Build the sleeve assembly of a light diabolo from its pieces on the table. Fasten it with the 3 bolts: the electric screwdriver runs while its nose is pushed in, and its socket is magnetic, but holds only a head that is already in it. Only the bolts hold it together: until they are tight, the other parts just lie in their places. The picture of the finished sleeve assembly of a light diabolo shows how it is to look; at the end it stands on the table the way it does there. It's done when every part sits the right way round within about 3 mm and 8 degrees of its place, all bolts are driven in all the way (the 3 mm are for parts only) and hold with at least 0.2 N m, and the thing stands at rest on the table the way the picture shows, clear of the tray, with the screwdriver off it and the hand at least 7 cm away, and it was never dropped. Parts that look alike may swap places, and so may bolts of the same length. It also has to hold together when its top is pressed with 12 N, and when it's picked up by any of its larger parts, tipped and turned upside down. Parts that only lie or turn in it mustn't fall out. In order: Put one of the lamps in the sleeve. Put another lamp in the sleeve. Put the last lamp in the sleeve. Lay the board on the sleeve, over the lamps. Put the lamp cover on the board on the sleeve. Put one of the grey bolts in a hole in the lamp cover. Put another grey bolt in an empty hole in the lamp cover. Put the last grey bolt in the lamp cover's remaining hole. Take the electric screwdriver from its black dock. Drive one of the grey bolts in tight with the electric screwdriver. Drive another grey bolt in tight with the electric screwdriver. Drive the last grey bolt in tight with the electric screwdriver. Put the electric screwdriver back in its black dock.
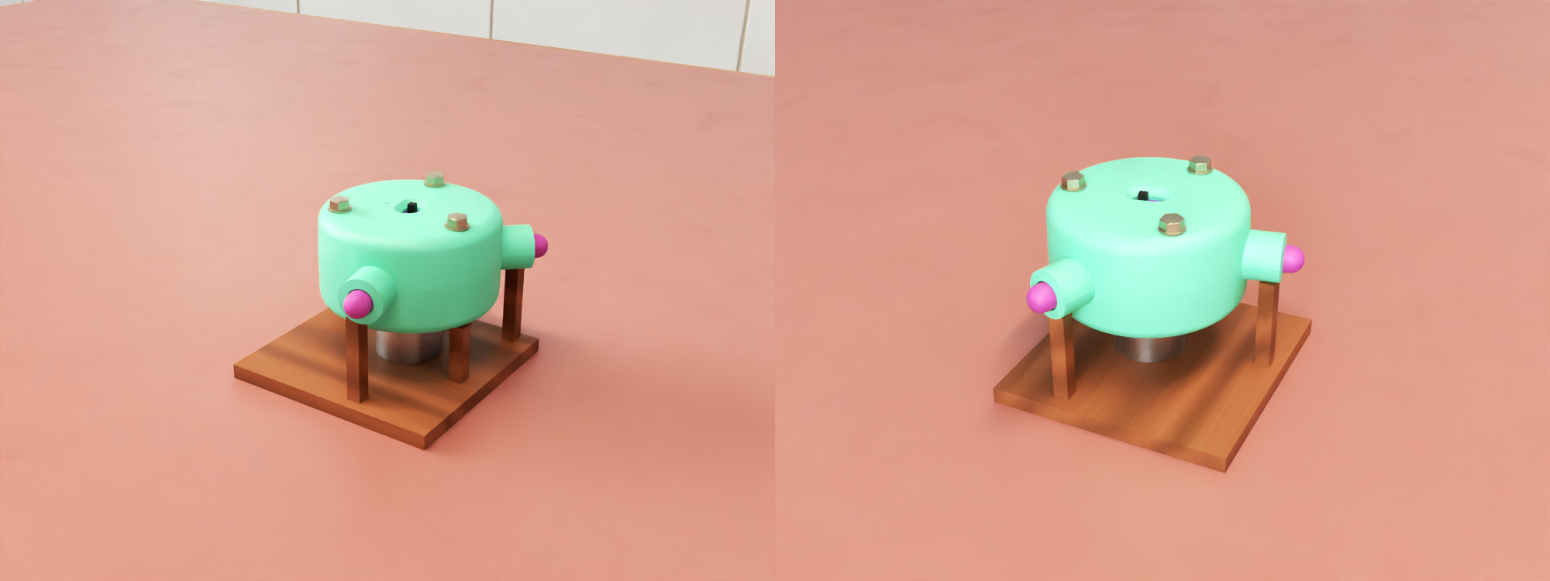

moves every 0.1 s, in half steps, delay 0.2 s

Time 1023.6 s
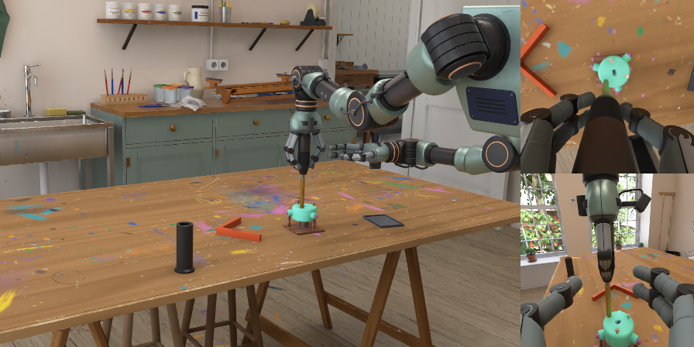C513 R556589712405500467467500595057t500462645i512537647m488537647e658577668 L531594703501600501594499533026t500521645i512479646m488479646e565547631

hold
hold
hold
hold
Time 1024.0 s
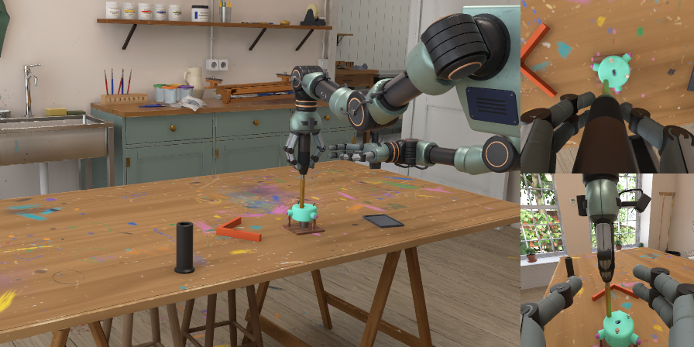C513 R556589712405500467467500595057t500462645i512537647m488537647e658577668 L531594703501600501594499533026t500521645i512479646m488479646e565547631

hold
hold
hold
hold
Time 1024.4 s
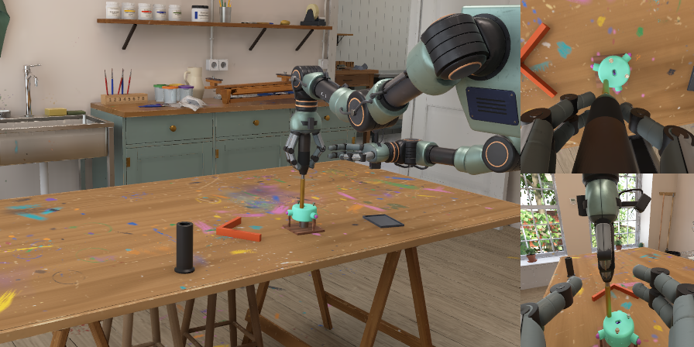C513 R556589712405500467467500595057t500462645i512537647m488537647e658577668 L531594703501600501594499533026t500521645i512479646m488479646e565547631

hold
hold
hold
hold
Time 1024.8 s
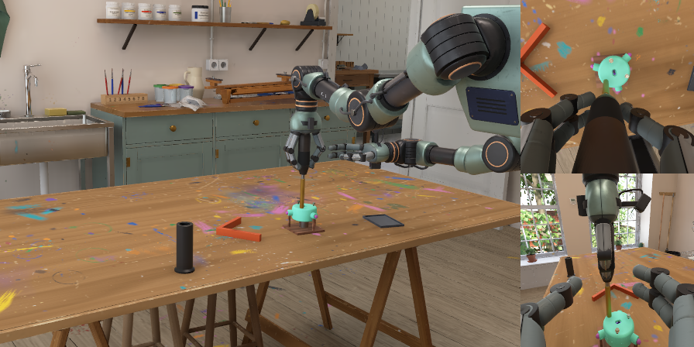C513 R556589712405500467467500595057t500462645i512537647m488537647e658577668 L531594703501600501594499533026t500521645i512479646m488479646e565547631

hold
hold
hold
hold
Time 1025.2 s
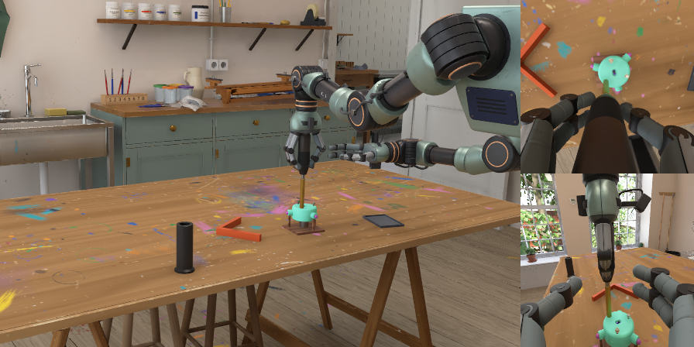C513 R556589712405500467467500595057t500462645i512537647m488537647e658577668 L531594703501600501594499533026t500521645i512479646m488479646e565547631

hold
hold
hold
hold
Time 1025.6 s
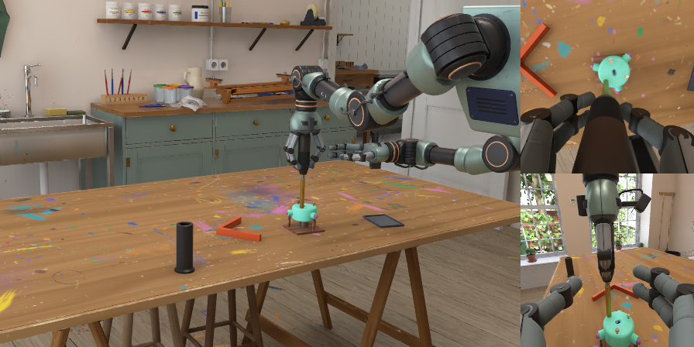C513 R556589712405500467467500595057t500462645i512537647m488537647e658577668 L531594703501600501594499533026t500521645i512479646m488479646e565547631

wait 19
R497498497
R490498492
R479496488
R469496485
R462496482 Lt500497499
